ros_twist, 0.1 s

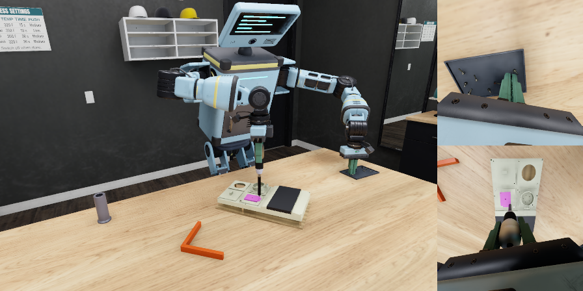R 508 -227 968, 0 0 -100, -74 67 1, 34. L 493 310 775, 0 0 -100, -44 -90 0, 2. Base. Camera 1203 -731 1294, -85 42 -31, 46 89 -5

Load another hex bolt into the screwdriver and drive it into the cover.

right_twist: {linear: {x: -0.001, y: 0.000, z: -0.004}, angular: {x: 0.00, y: 0.00, z: 0.00}}
right_gripper: {position: 0.000}
left_twist: {linear: {x: 0.000, y: 0.000, z: 0.000}, angular: {x: 0.00, y: 0.00, z: 0.00}}
left_gripper: {position: 0.000}
cmd_vel: {linear: {x: 0.000, y: 0.000}, angular: {z: 0.00}}
